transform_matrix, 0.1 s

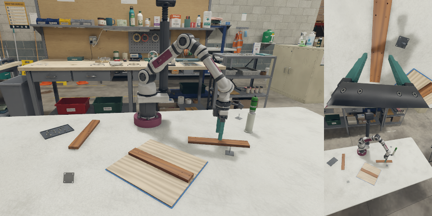R 286 336 814, 0 0 -100, 97 -24 0, 64. Camera 1093 -66 1278, -92 13 -36, 13 99 2
matrix: 0.244 0.970 -0.003 0.286 0.970 -0.244 -0.001 0.336 -0.002 -0.002 -1.000 0.814; gripper: 0.064

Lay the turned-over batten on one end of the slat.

matrix: 0.244 0.970 -0.002 0.285 0.970 -0.244 0.003 0.336 0.002 -0.002 -1.000 0.803
